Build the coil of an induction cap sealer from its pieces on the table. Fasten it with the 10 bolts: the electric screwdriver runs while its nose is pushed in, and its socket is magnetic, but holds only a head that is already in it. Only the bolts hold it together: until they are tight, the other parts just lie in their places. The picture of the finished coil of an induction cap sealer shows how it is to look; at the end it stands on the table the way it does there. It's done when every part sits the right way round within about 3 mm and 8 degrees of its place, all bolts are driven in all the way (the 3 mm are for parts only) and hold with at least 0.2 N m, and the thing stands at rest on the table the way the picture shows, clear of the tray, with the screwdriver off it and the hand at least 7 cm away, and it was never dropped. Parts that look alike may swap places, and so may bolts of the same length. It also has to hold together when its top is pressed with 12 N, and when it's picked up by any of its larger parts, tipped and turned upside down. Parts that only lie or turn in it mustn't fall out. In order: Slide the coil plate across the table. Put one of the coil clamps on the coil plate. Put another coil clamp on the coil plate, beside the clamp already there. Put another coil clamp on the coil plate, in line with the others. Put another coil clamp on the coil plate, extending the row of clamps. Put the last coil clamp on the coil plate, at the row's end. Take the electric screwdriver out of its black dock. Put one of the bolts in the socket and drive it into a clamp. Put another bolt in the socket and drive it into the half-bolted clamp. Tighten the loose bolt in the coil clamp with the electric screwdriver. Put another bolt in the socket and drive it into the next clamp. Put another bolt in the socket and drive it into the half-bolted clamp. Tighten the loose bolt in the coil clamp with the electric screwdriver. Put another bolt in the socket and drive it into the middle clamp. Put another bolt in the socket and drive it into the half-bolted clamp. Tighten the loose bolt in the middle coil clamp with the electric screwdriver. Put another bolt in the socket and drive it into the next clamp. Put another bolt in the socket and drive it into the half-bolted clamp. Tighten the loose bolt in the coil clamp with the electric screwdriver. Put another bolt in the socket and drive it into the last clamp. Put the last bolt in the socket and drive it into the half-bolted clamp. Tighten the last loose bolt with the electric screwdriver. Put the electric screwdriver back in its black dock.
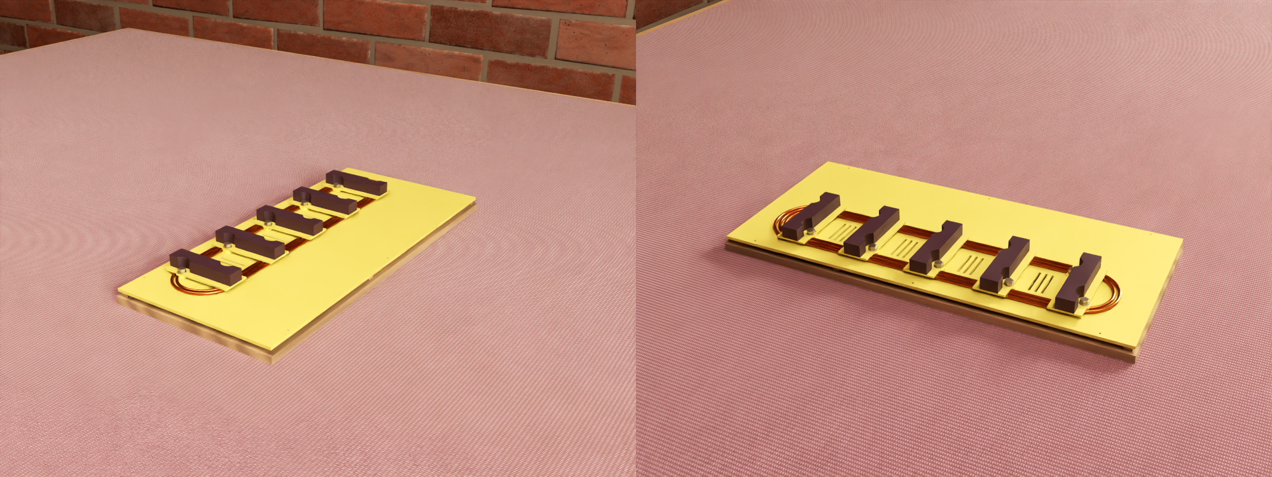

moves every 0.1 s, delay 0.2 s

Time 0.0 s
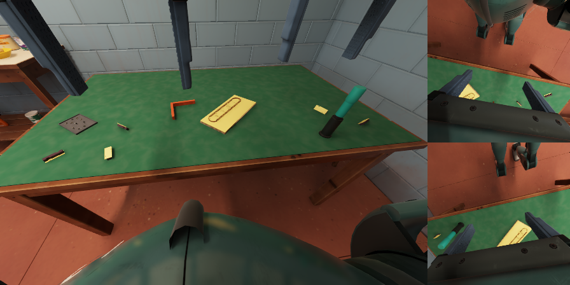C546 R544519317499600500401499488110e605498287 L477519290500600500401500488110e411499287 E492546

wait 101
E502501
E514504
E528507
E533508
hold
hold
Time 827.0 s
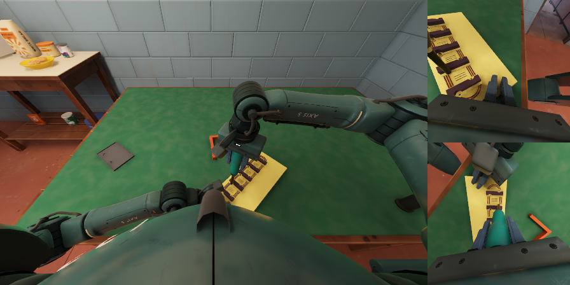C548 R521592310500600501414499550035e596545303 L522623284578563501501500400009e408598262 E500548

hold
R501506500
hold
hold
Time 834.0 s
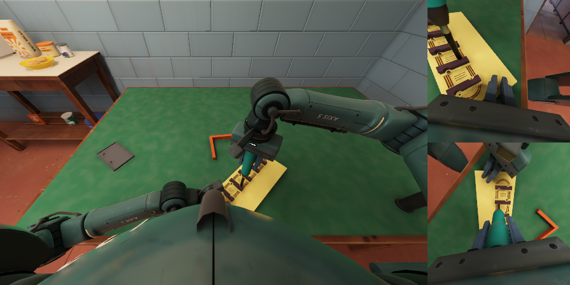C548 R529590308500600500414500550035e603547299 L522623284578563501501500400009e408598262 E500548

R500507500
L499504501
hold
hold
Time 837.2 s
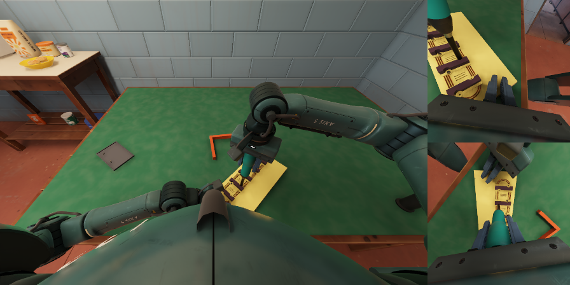C548 R524593308500600500413500549035e598553300 L517624284578563502502500400009e403600261 E500548

R500497500e502494500
R500488500e502483502
R500480500e502477503 L499504500
R500472500e501470503
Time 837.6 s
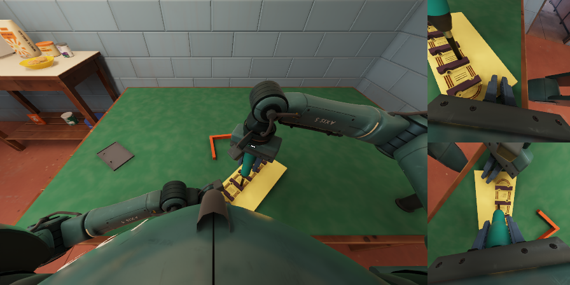C548 R529590308500600500414500550035e603550299 L522623284578563501501500400009e408598262 E500548

R500475500
R501483500 L499503500
R501491500 L495497500
L490490500500500501505
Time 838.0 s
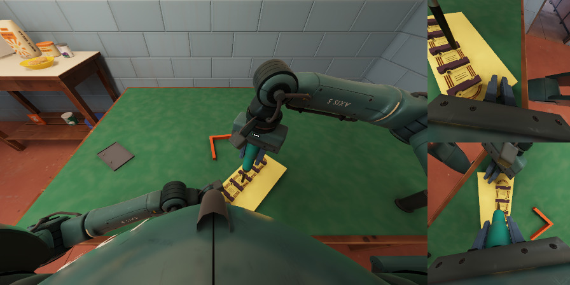C548 R529581308500600500414500550035e603540300 L522623284578563501501500400009e408598262 E500548

L484481501500500501500
L478477503498499502500
L470483509495496504497
L461492516493494506500
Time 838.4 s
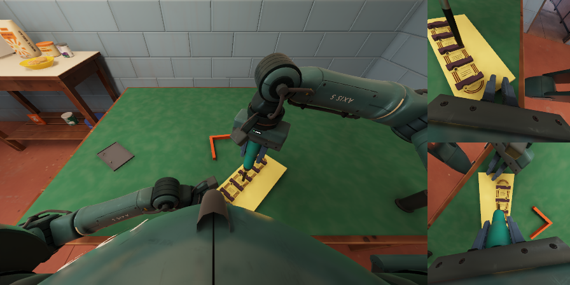C548 R530580308500600500414500550035e603539300 L517617284577564501501500400014e404595263 E500548

L456499520491492508500
L454502522490491508500
L454503522490490509500
L453503523491489509500
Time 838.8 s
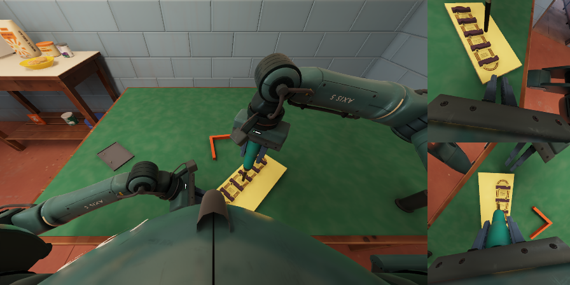C548 R530580308500600500414500550035e603539300 L500614291570571500512489401011e394585263 E500548

L454503522491489509500
L453504522491489509500
L453503522492489509500
L453503521492489509500
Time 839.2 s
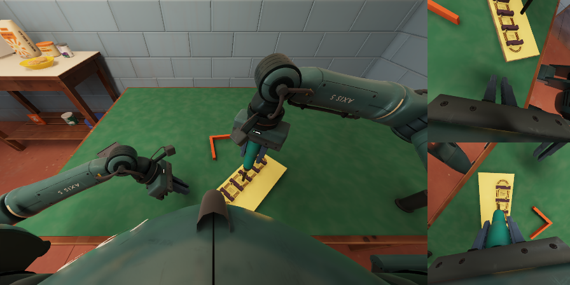C548 R530580308500600500414500550035e603539300 L479615301560580500530478407011e384575260 E500548

L454503521492488509500
L454502522493488509500
L453502522494488509500
L453502522494488509500
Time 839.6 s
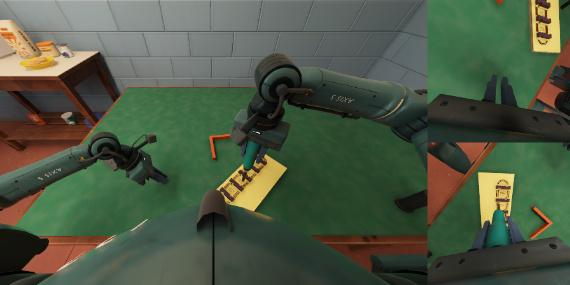C548 R530580308500600500414500550035e603539300 L459616310549587500549472417011e379567258 E500548

L453503522494487509500
L453503522495487510500
L452502522495487510500
L453501522495487509500
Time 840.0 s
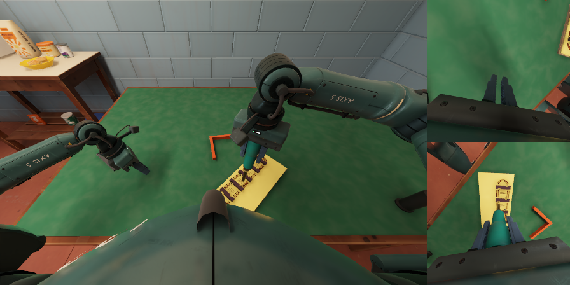C548 R530580308500600500414500550035e603539300 L439617320537593499567473431011e377562257 E500548

L453502522496486509500
L453502522497486510500
L453502522497487510500
L453502523497487509500
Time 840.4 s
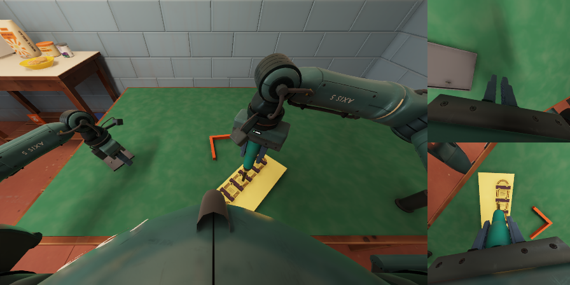C548 R530580308500600500414500550035e603539299 L418618330525597499582479448011e377561260 E500548

L453502522498486509500
L452502522499486510500
L456502521499487509500
L460502519500488508500
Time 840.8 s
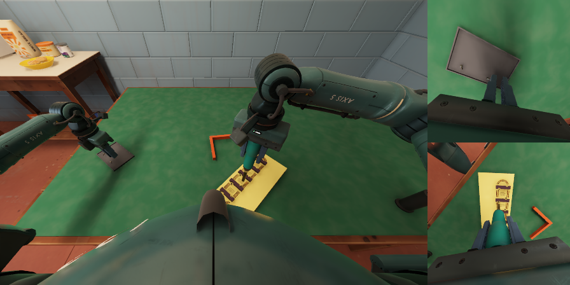C548 R530580308500600500414500550035e603539299 L397619339512599499594489467011e380561265 E500548

L470506514500491507500
L482511509500495504500
L492514505501498502500
L496513502
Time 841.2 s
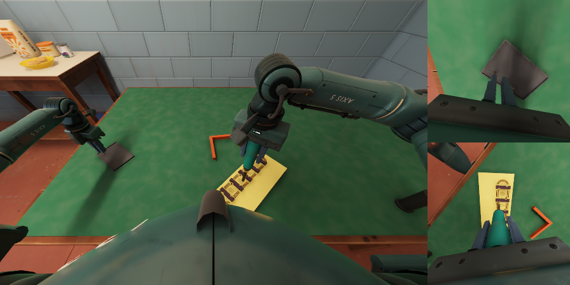C548 R530580308500600500414500550035e603539300 L382621346502600498598498482011e383561272 E500548

L499508500
hold
hold
hold
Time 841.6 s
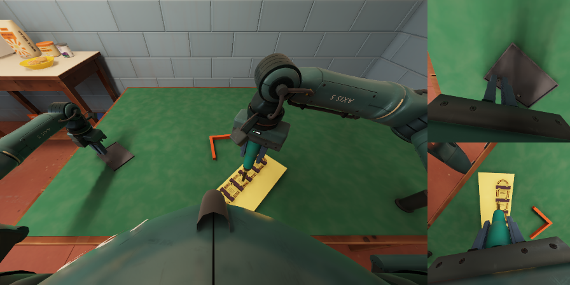C548 R530580308500600500414500550035e603539300 L381625347501600499599499483011e385562273 E500548

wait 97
L500501500
L500502499500499500500
L500503499
L500503499500499500500
L500504499500499500500
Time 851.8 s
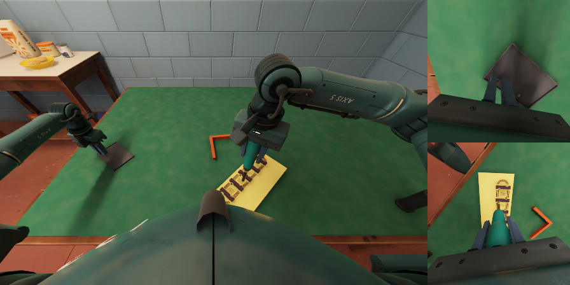C548 R530580308500600500414500550035e603539300 L381625347500600499599499483011e385562273 E500548

L500504500
L500503500
L500502500
L500502500500500500497
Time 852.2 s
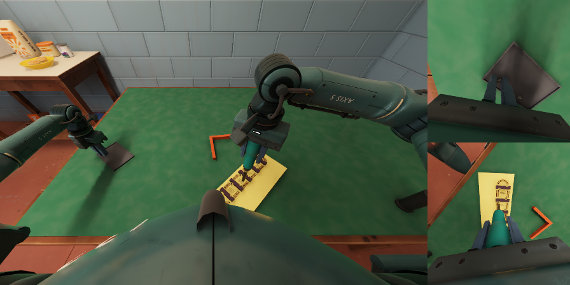C548 R530580308500600500414500550035e603539300 L381627347501600499599499485011e385563273 E500548

hold
hold
L501502500499500500497
hold
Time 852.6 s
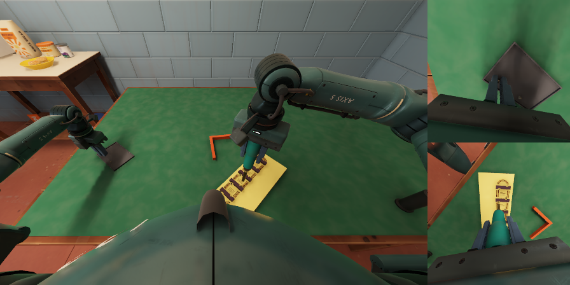C548 R529580308500600500414500550035e603539300 L380627347500600499599500485007e385563273 E500548

hold
L501502500500500500508
hold
hold
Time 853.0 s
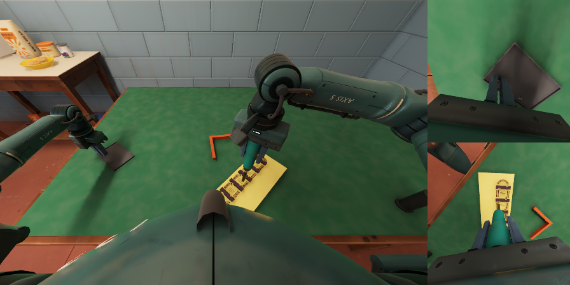C548 R530580308500600500414500550035e603539300 L381627347500600499599500485006e385563273 E500548

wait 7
Le498497500
Re500497500 L501500500
L502495500
L503491501500501500500
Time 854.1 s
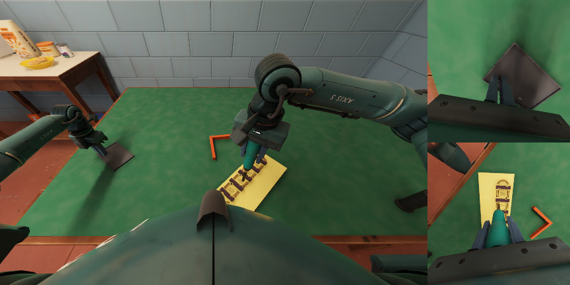C548 R530580308500600500414500550035e603539300 L381627347500600499599500485006e385562273 E500548

R500499500 L505492503
L506498505500501500500
L505504504
L502506502
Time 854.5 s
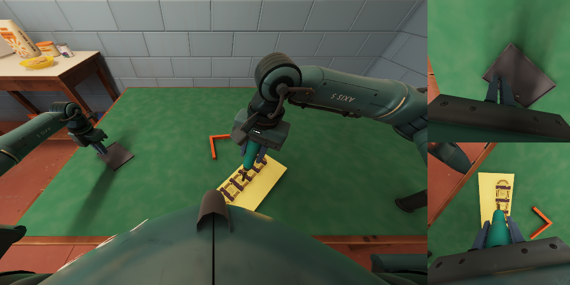C548 R529579308500600500414500550035e603538300 L382624347500600499599500484006e384561273 E500548

L500507500
L500506500
hold
L500501500
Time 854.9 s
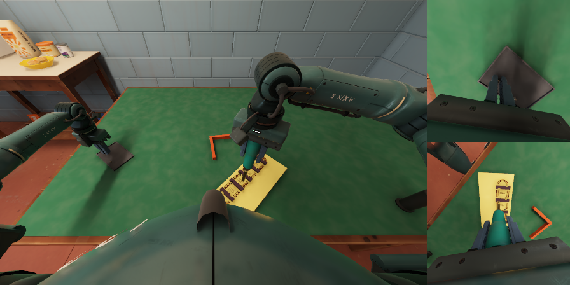C548 R529579308500600500414500550035e603538300 L383626349500600499599500484006e385562275 E500548

hold
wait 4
L500501500500501500514
L500501500500501500507
hold
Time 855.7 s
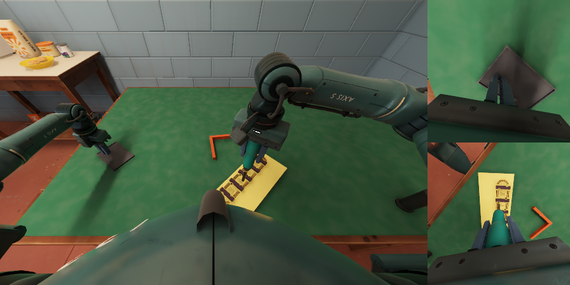C548 R529579308500600500414500550035e603538300 L383627349500600499599500483007e386562275 E500548

hold
L500500499
L500496499
L499493499
L499492498
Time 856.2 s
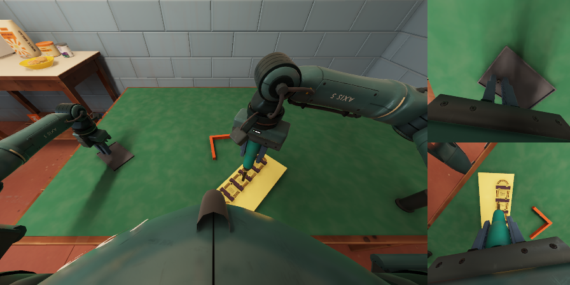C548 R529579308500600500414500550035e603538300 L383627349500600499598500483013e385562275 E500548

L499495496500500500495
L498498493
L498500492
hold
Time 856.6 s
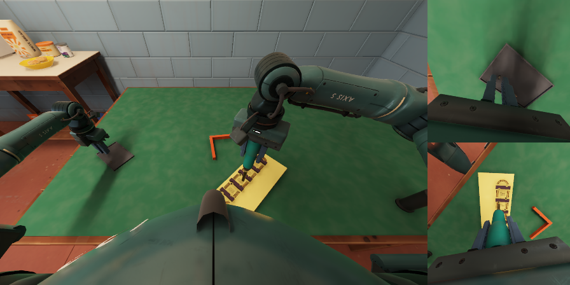C548 R529579308500600500414500550035e603538300 L383624347500600499598500483010e384561273 E500548

L500501499
hold
L500500500
hold
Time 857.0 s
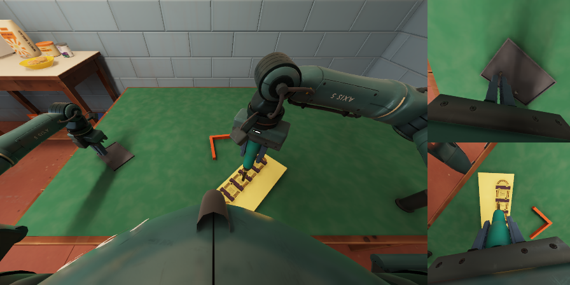C548 R529579308500600500414500550035e603538300 L383624345500600499598500483007e383561271 E500548

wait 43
L500501500
L500502500
L501503500
L501504500
L501504500
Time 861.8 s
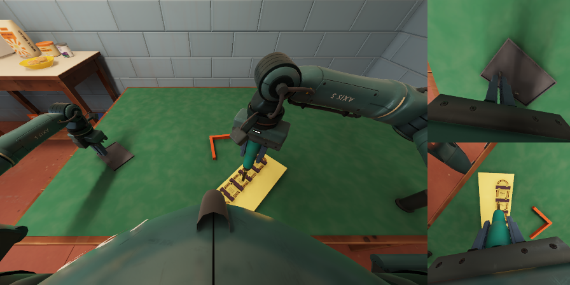C548 R529579308500600500414500550035e603538300 L383625345500600499598500483007e383561271 E500548

L500504500
L500504500
L500503499500499500497
hold
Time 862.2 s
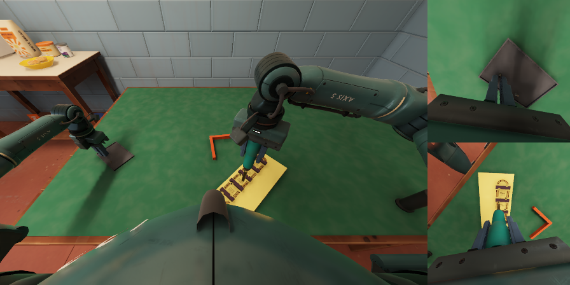C548 R529579308500600500414500550035e603538300 L383626346500600499598500483007e383561272 E500548

hold
L500501500
hold
hold
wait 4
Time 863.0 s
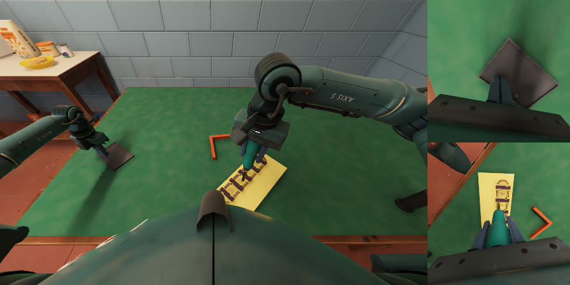C548 R529579308500600500414500550035e603538300 L383627345500600499599500484002e383562272 E500548

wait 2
R494496502 L500494500
R486492505 L501485500500501499500
R476487509501500500500e478483512 L507481498500503497500
R468484512e471476514 L517482496500506493500e495495494
R464481514 L532487492501512488500
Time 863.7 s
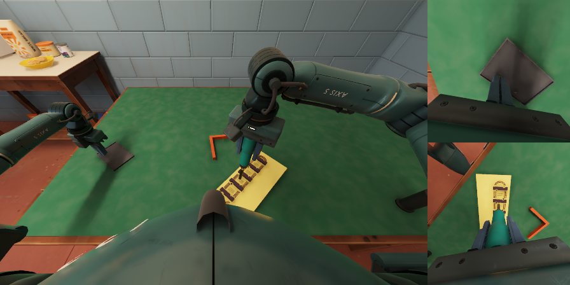C548 R525577309500600500414500550035e600537301 L383623345501600499598499482002e383561271 E500548

R463481514 L545494488502516483500
R468481512 L550495487504518481500
R474486509 L552496487505518480500
R481490507e482489503 L552495487506518480500
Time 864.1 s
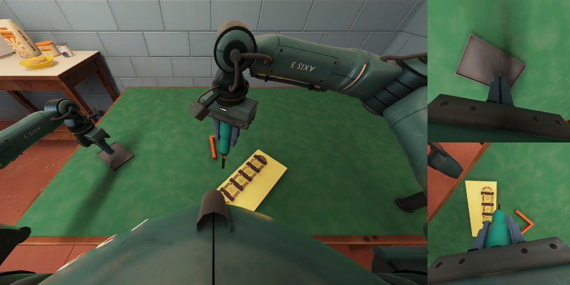C548 R510569315500600500414500550035e586529307 L399618341520598499591481464002e381559268 E500548

R487493505 L552494487507518480500
R493496502e495492500 L552493487509517480500
L552493487510516480500
L551493487511515480500
